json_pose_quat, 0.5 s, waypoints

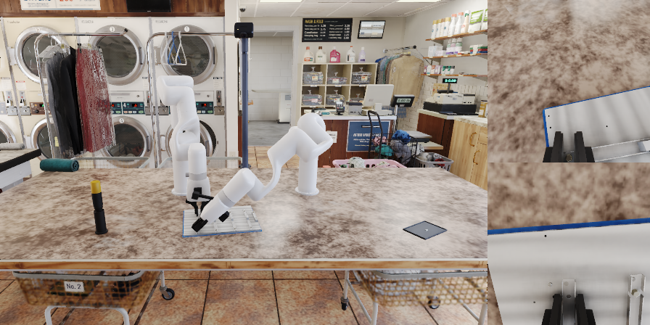R 375 -204 34, 0 0 -100, -8 100 0, 11. L 530 -185 40, -4 -70 -71, -100 6 0, 10. Camera 1715 -6 627, -96 0 -27, 0 100 0
{"right": {"position": [0.375, -0.204, 0.034], "rotation": [0.001, 0.042, -0.999, 0.001], "gripper": 0.011}, "left": {"position": [0.530, -0.185, 0.040], "rotation": [0.278, 0.632, -0.674, 0.261], "gripper": 0.010}}

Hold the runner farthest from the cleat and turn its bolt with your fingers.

{"right": {"position": [0.375, -0.203, 0.034], "rotation": [0.001, 0.043, -0.999, 0.001], "gripper": 0.000}}
